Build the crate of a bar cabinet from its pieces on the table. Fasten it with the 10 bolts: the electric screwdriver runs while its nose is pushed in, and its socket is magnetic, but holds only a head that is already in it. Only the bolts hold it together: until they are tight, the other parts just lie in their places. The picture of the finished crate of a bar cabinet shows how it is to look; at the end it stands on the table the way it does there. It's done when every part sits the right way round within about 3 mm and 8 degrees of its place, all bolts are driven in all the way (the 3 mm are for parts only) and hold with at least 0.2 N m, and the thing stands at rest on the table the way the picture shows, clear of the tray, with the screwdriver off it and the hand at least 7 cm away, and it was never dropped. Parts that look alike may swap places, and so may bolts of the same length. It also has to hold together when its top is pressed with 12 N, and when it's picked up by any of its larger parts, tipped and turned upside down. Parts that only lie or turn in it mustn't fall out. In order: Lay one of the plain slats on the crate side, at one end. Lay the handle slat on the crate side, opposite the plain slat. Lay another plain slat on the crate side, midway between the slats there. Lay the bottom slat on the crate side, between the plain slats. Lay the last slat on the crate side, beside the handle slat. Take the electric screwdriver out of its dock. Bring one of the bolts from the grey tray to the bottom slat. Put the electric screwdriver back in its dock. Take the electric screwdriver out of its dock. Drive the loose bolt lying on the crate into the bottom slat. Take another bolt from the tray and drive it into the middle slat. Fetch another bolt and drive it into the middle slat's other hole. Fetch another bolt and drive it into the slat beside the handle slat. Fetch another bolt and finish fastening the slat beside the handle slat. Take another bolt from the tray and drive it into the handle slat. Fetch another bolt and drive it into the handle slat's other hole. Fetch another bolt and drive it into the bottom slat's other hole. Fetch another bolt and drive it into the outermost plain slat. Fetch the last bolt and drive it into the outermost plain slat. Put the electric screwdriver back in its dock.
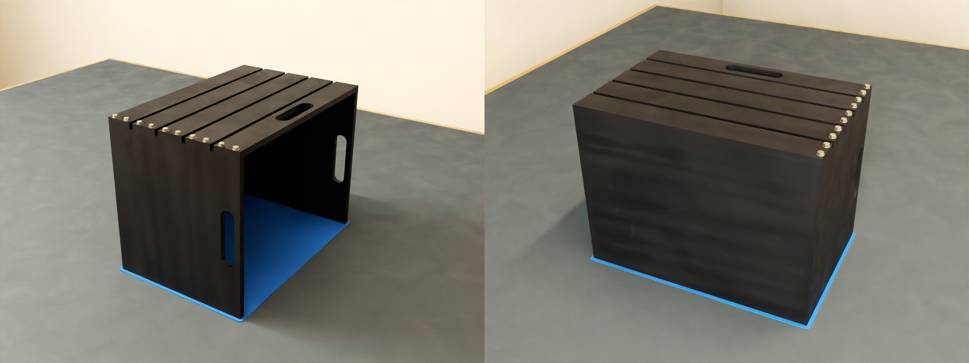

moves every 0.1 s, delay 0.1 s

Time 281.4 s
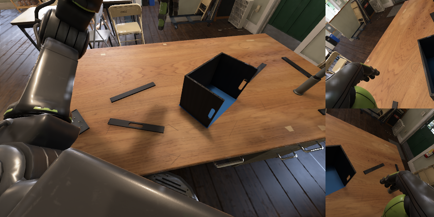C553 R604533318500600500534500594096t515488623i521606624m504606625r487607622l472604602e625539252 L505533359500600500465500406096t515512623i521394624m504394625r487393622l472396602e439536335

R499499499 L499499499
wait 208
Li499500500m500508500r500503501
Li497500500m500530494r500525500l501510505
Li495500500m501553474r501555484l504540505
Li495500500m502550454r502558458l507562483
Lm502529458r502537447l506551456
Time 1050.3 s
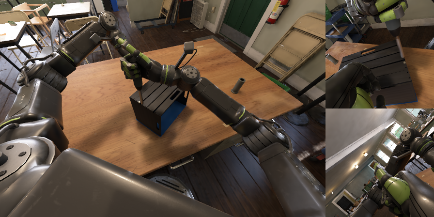C553 R467553324418490444446483582000t564595580i522535562m506532557r489529554l472542570e576588287 L467594363489598482406496534002t517466606i518440608m506457574r490460566l479461560e410563324

hold
hold
hold
hold
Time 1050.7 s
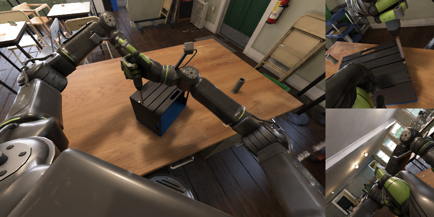C553 R467553324418490444446483582000t564595580i522535562m506532557r489529554l472542570e576588286 L467595363489598482406496535002t517466606i518440608m506457574r490460566l479461560e410563325

hold
hold
hold
hold
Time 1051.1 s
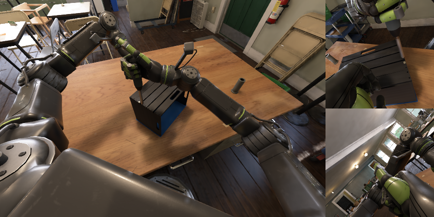C553 R467553324418490444446483582000t564595580i522535562m506532557r489529554l472542570e576588286 L467595363489598482406496535002t517466606i518440608m506457574r490460566l479461560e410563324

R500500499
R500499499e500498501
R500498499499500500500
hold
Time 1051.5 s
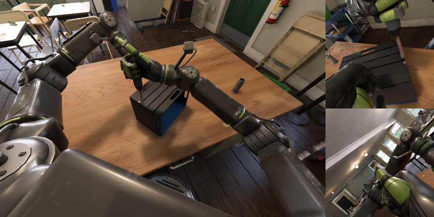C554 R467553324418490444446483582000t564595580i522535562m506532557r489529554l472542570e576587287 L467595363489598482406496535002t517466606i518440608m506457574r490460566l479461560e410563324

hold
hold
hold
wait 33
L501498499500499501500
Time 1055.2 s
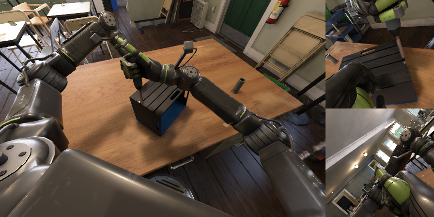C554 R467553324418490444446484582000t564595580i522535562m506532557r489529554l472542570e576587287 L467595363489598482406496535002t517466606i518440608m506457574r490460566l479461560e410563324

R501501498 L505494499500495501500
R501503498 L510490501500489501500t500501500i500501499
R501504498499500501500 L514487503499480500500t500499499i500503498m500500499r500500499l500500499
R501505498 L515486505497472500500m500500497r500500497l500500497
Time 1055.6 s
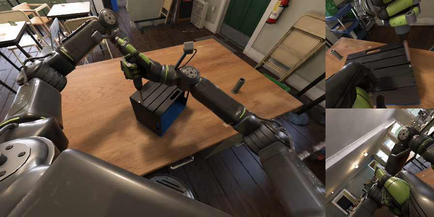C554 R467554324418490444446483582000t564595580i522535562m506532557r489529554l472542570e576587287 L470592364490598480403495523003t517466606i518441608m506457574r490460566l479461560e410563324

L509490506496467499500i500502499
R501503499 L500497506495465499500t500500501i500499501m500500502r500500501l500500501
L489508506494465498500m500500502l500500502e473499480
R500504499 L482517505493465498500m500500502
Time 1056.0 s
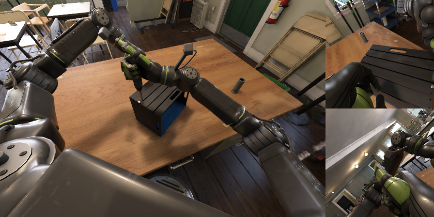C553 R467554324418490443445483582000t564595580i522535562m506532557r489529554l472542570e576588287 L473590367503596472403496475000t517465605i519442607m507457573r490460565l479461558e405562321

L475523503492465498500
R501503500 L469525501492466498500
L462526499492466499500
L457527496492466500500
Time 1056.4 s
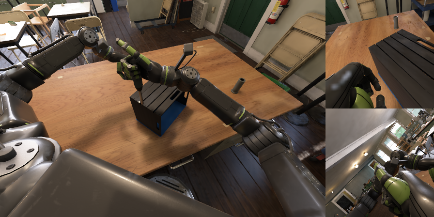C553 R467554324418490443445483582000t564595580i522535562m506532557r489529554l472542570e576588287 L462600368522592467427493432001t517465606i519441608m507457574r490460566l478461559e392562309

R501503499 L456525493492468501500
L455524491492470501500
L454523487493472502500
L453521482493474503500
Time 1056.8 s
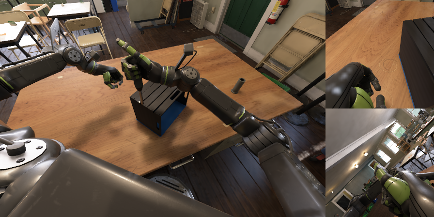C553 R467554324418490443445483582000t564595580i522535562m506532557r489529554l472542570e576588287 L443611366536588470466482408001t517465606i519441608m507457574r490460566l478461559e381556294

L453520481494475503500
L454520482494475503500
R501503499 L456519481494476503500e494483476
L457517478495477504500
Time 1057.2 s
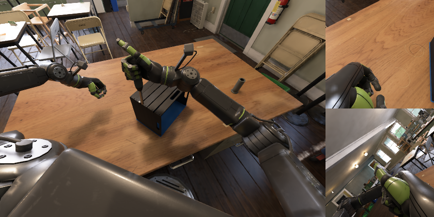C553 R467554325418490443445483582000t564595580i522535562m506532557r489529554l472542570e576588287 L425619360542587476499474404001t517465606i519441608m507457574r490460566l478461559e376546282

L458516474495479504500
L457516470495480505500
L458517469496481505500
R501503500 L459517469496481505500
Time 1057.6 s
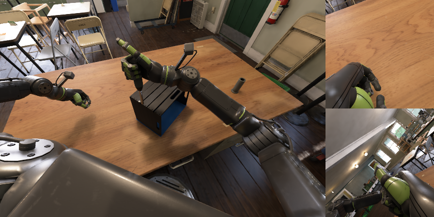C553 R467554325418490443445483582000t564595580i522535562m506532557r489529554l472542570e577588287 L404627348544588484535467412001t517465606i519441608m507457574r490460566l478461559e375537272

L460516469496482506500e501487489
L461516469496482506500
L462516470496481505500
L462516469496481506500
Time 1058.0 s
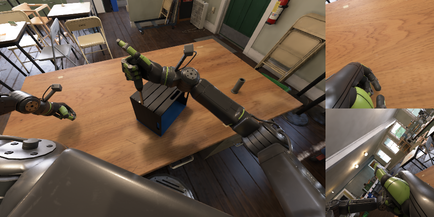C553 R467555325418490443445483582000t564595580i522535562m506532557r489529554l472542570e576588287 L389634337541591490557466425001t517465606i519441608m507457574r490460566l478461559e375531267

R501503499 L463511467497482507500
L464507463497483507500
L467503460497484507500
L469501459497484508500
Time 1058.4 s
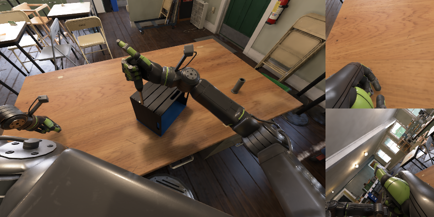C553 R468555324418490443445483582000t564595580i522534562m506532557r489529553l472542570e577588287 L370640320534594496579469447001t517465606i519441608m507457574r490460566l478461559e376527263

L469500458498484509500e500500474
L469501459498484509500
L468501459497484508500
L468500459497484508500
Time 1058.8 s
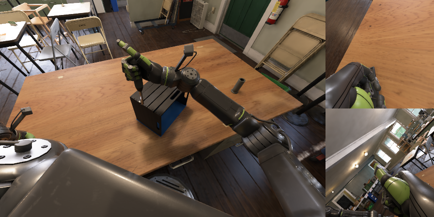C553 R468555324418490443445483582000t564595580i522535562m506532557r489529554l472542570e576588287 L358641305524597500591477466001t517465606i519441608m507457574r490460566l478461559e376527253

R501502501 L470500461497484508500
R501500500 L473500466498486507500
R501499500 L479500475498489506500
R500498500499500500500 L486500483498493504500
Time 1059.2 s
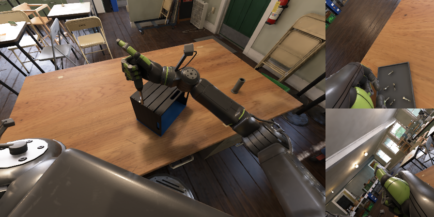C553 R467555325418490443445483582000t564595580i522535562m506532557r489529554l472542570e577588287 L343642287512599500599488490001t517465606i519441608m507457574r490460566l478461559e377527246

R501498500 L494499491499497502500
R501499500 L498499497500499501500
hold
hold
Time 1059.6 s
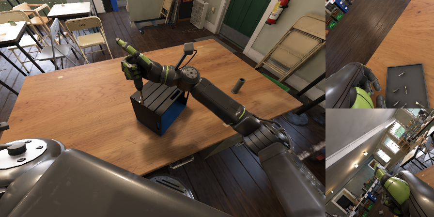C553 R467554324418491443445483582000t564595580i522535562m506532557r489529554l472542570e577587287 L340642284510600500599490495001t517465606i519441608m507457574r490460566l478461559e377527245

hold
hold
hold
hold
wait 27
